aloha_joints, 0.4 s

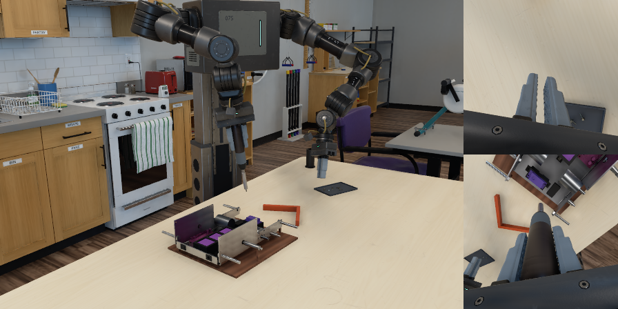R joints 92 38 -112 89 -63 13 -18, 541 -270 291, -8 21 -97, -35 -92 -17, 30. L joints 63 32 -115 100 -29 -32 -140, 442 149 96, 24 -28 -93, -94 16 -29, 10. Torso joints 927. Base. Camera 1646 -928 602, -84 48 -26, 50 87 -2
[1.100, 0.556, -2.014, 1.753, -0.502, -0.564, -2.444, 0.09, 1.603, 0.655, -1.946, 1.548, -1.107, 0.232, -0.314, 0.27, 0.927, 0.000, 0.000, 0.000]

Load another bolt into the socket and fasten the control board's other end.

[1.180, 0.523, -2.127, 1.746, -0.765, -0.622, -2.499, 0.09, 1.639, 0.707, -2.009, 1.450, -1.150, 0.209, -0.466, 0.00, 0.927, 0.000, 0.000, 0.000]
